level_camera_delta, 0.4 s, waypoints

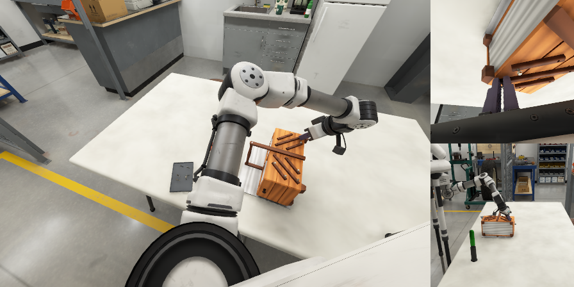R 364 487 459, -19 87 45, -92 0 -39, 6. Base. Head -16 49. Camera 657, 0 76 66, 100 0 0

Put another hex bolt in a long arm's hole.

R501502500500500500497 B500500500 E500500
